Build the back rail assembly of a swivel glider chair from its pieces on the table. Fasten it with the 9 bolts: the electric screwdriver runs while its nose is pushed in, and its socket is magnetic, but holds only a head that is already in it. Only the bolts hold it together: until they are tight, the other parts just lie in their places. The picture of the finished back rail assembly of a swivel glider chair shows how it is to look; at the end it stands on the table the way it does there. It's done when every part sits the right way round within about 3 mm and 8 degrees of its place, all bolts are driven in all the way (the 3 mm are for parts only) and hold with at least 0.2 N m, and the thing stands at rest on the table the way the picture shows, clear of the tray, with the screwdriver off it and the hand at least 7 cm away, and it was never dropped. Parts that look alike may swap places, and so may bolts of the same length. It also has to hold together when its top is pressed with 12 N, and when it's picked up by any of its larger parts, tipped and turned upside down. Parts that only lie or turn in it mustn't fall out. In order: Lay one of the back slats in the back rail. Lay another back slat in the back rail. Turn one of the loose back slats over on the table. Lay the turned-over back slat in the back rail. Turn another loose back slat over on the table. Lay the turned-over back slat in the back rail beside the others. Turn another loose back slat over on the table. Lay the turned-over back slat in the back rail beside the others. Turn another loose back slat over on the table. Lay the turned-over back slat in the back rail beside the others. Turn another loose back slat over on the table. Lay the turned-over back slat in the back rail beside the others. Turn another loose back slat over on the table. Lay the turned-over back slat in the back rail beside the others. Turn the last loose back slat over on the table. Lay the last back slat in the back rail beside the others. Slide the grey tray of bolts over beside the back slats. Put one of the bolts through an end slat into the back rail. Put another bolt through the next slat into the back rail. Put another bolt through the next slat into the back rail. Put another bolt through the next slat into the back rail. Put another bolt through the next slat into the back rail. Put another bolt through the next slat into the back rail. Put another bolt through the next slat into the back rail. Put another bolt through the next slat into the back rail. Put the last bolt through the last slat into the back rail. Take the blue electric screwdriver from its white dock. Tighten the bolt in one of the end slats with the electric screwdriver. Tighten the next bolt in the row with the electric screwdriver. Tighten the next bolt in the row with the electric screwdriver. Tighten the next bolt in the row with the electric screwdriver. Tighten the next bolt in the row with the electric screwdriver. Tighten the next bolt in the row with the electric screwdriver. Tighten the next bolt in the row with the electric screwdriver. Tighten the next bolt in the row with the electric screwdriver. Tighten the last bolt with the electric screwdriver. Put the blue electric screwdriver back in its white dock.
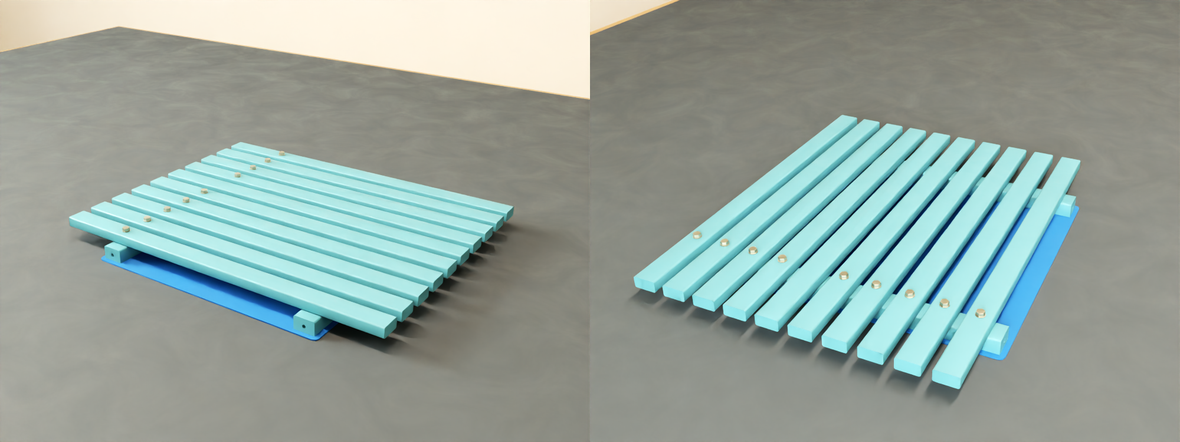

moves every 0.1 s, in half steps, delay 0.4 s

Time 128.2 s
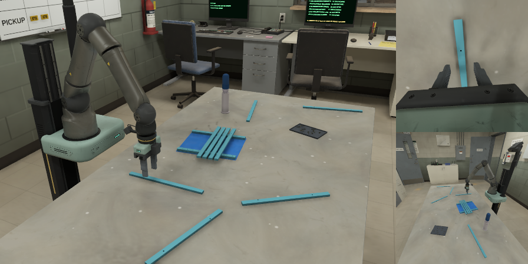C525 R454677534500600500543500590050e408549571

hold
hold
R500500500500500500461
hold
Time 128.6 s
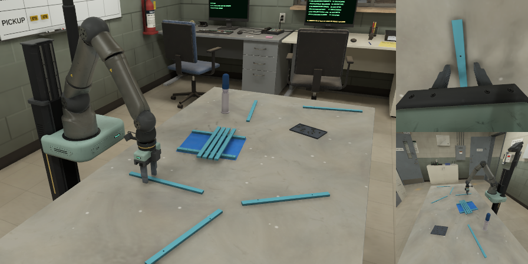C525 R454683534500600500544500590050e411552568

hold
hold
hold
hold
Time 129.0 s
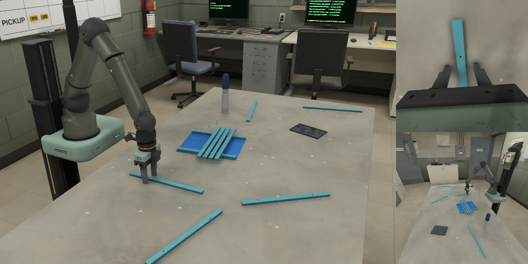C525 R454683534500600500543500590048e411552568

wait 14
R500488500
R501470502
R511458517500508500500
R528456542500518500500
R538462561500526500500
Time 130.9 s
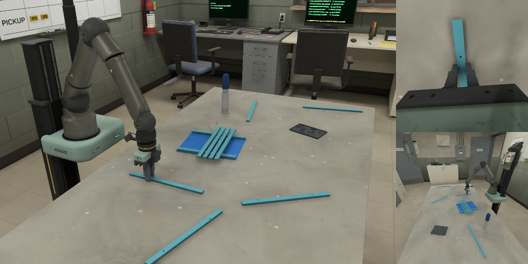C525 R454683534500600500543500590017e411552568

R544472574500532500500
R548482579500534500500
R548490579500534500500
R549492578502534499500
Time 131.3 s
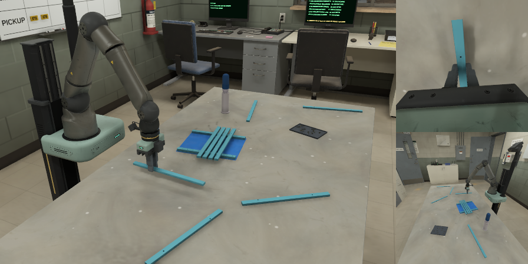C525 R458674540500600500552500585017e409548574

R548494576502534499500
R549496578500534500500
R549498578500534500500
R549498578500534500500
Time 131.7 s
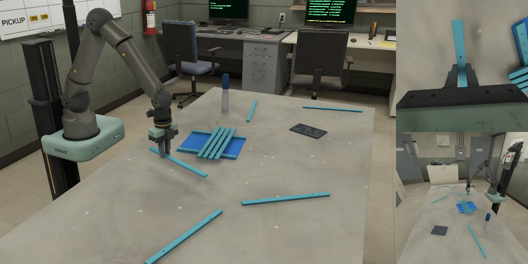C525 R468670558500600500572500569017e412546585

R548500579502534499500
R548500579502534499500
R548500576500534500500
R549502578500534500500
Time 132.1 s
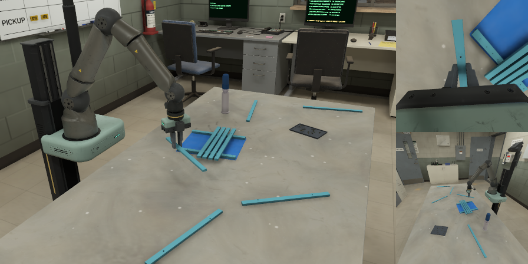C525 R479670575500600501588500547017e417547594

R549504578499534498500
R548506579500534500500
R548506579502534499500
R547508574502534499500
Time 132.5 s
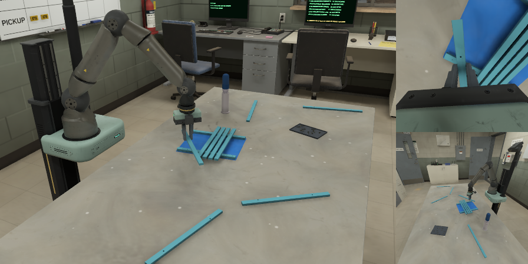C525 R490670593500600501598500522017e423550603

R546508573500532500500
R542508563499528498500
R530506549499522498500
R517504529500514500500
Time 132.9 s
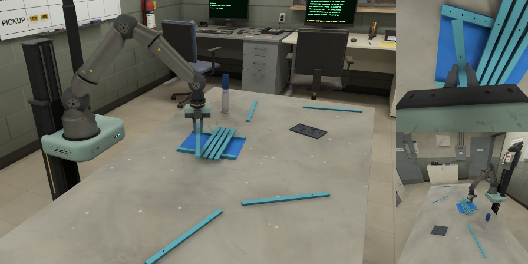C525 R501671610500600502600500495017e430554613

R508502512
R502500503
hold
hold
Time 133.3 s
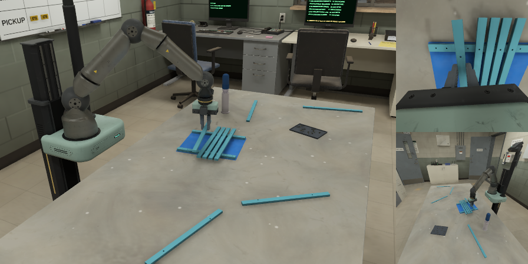C525 R509673623501600501597500476017e435560622

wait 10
R499508498
R498522497
R501530497
R502528499
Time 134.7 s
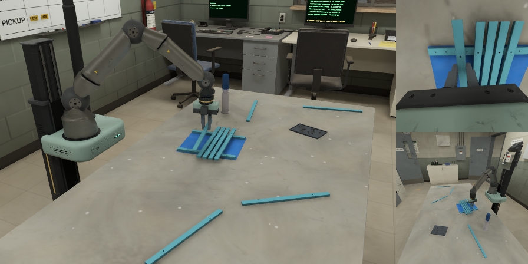C525 R509673624500600502597500475017e436561623

R500520500
R499512498
R500508500
hold
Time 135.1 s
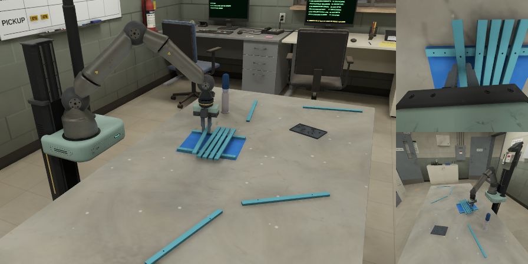C525 R509677623500600502597500475017e437563623

hold
hold
hold
hold
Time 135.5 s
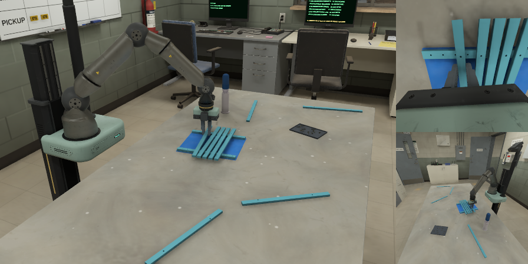C525 R509680623500600501597500474017e439564624

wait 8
R500502500502500499515
R500502500502500499508
hold
R500490500
R500476500
R508476497497504492500
R518484495493508483540
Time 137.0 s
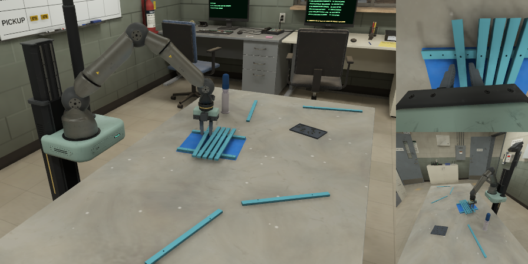C525 R509680623501600501597500474025e439564623

R515492497494506484540
R506498498497502492534
R502500499
hold
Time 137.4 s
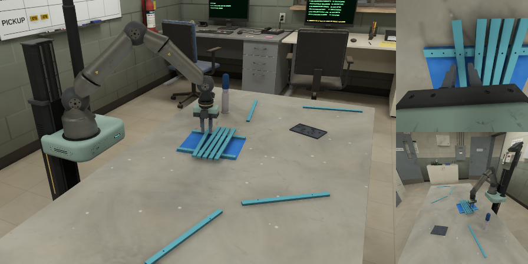C525 R510677623503600501596497473025e437562623

R509502499497502492500
R522504493493506483500
R518506495494506484500
R507512496497504492500
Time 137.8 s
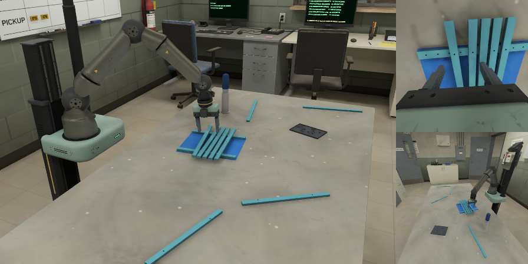C525 R512676622510599498595489471076e435561625

R501510497
R500504500
hold
hold
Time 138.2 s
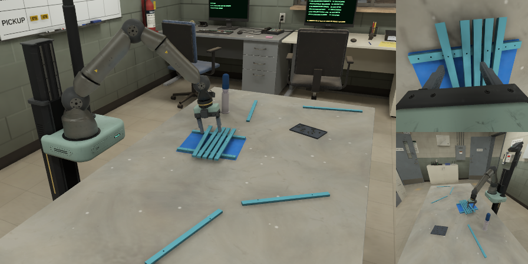C525 R515676622519598494593480468076e434561627

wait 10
R500500500500500500484
hold
hold
hold
R500500500500500500492
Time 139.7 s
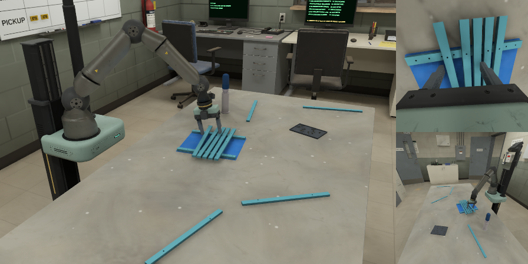C525 R515678621520598494592479468076e435561628

hold
R500500500500500500496
hold
R500500500500500500496
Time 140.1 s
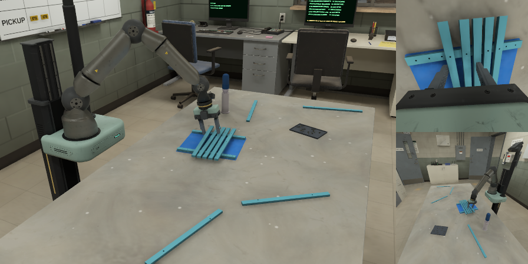C525 R515678621520598494592479468060e435561628

hold
hold
hold
hold
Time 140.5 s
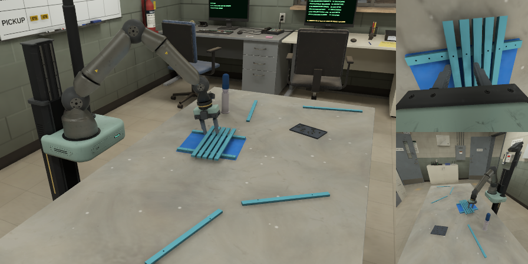C525 R515678621520598494592479468048e435561628

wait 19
R500500500500500500506
R497490502
R494472506
R509460521509500499500
R534464540522498497500
R551474552531498496500
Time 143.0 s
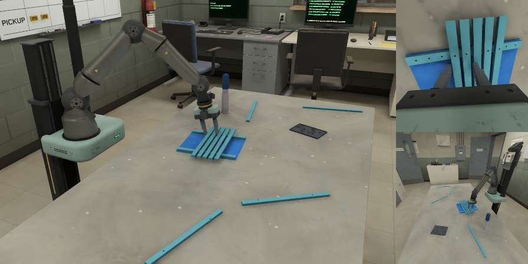C525 R515678621520598494592479468050e435561628

R560482558534496497500
R563490559536496496500
R564494561536496496500
R564496561536496496500
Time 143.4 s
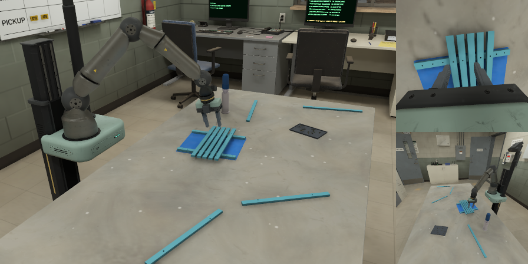C525 R519670628521598505592481466050e433559625

R564498561536494496500
R563498559536494496500
R560498558536494496500
R560502558536494496500
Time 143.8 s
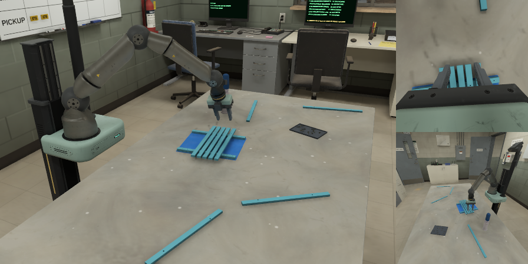C525 R533667641523592530593488465050e441566616

R562504557534494494500
R563506554534494494500
R560508554534494494500
R550512546530494495500
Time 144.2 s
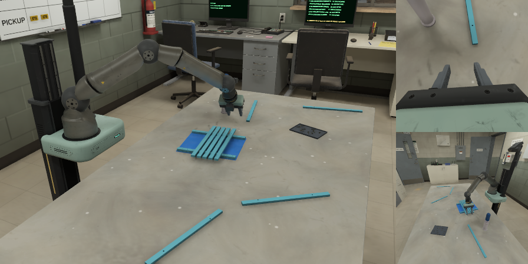C525 R547667654524580554594495467050e451579610

R535512534521496496500
R522508522513498498500
hold
R501502502502500499500
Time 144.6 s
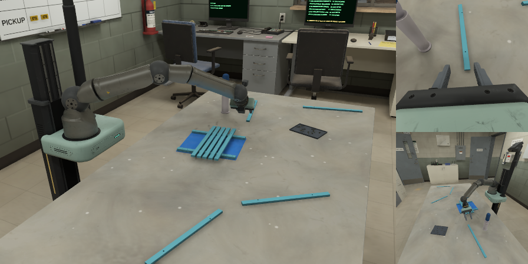C525 R560668666523564574596499471050e461600608

hold
hold
hold
hold
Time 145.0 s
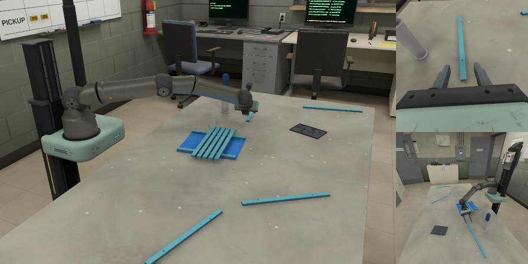C525 R564669670523557579596500472050e464615610

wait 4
R500506500
R500520500
R499534503
R499540503
R500536500
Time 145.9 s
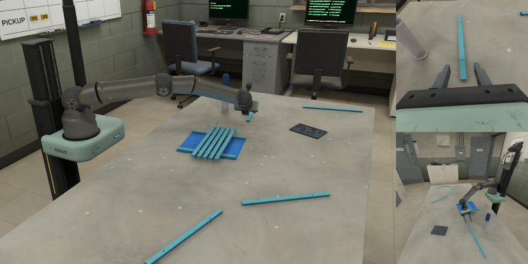C525 R564669670523557579596500472050e464614610

R501528497
R502518499
R500514500
hold
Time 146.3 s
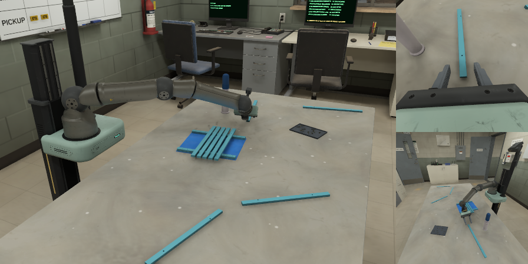C525 R564677670523557579596500472050e464618610

hold
R500500500500500500463
hold
hold
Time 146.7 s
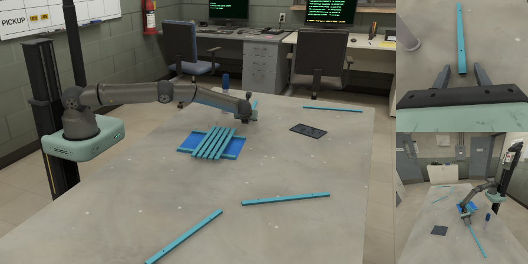C525 R564681670523557579596500472050e465622611

hold
hold
R500500500500500500496
hold
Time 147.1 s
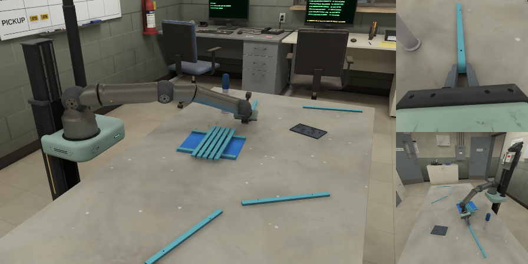C525 R564681670523557579596500472017e465622611

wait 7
R500496500
R499478498
R498456494498500501500
R487438473492498503500
R473432453485496503500
R466428441480496506500
R464434438478496507500
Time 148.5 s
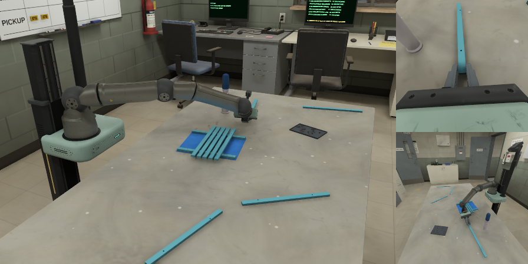C525 R564677670523557579596500472017e464620610

R461436434477496506500
R459436431476494507500
R460436428476494507500
R460436426476496507500
